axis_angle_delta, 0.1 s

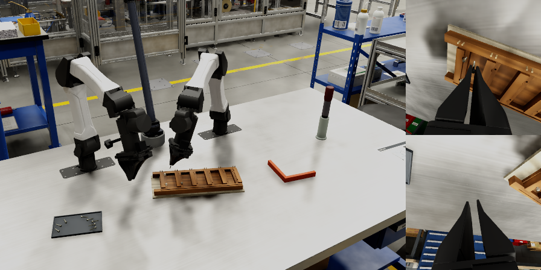R 336 -236 99, 41 5 -91, -39 91 -13, 11. L 283 -56 71, 5 -36 -93, 37 87 -32, 6. Camera 1417 -640 873, -75 47 -48, 52 85 2

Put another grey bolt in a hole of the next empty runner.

right position: 1.2 -4.1 -0.9; rotation: 0.08 0.43 -0.90 4.6
left position: 1.6 1.0 0.2; rotation: 0.73 -0.64 -0.23 12.8; gripper: 0.2
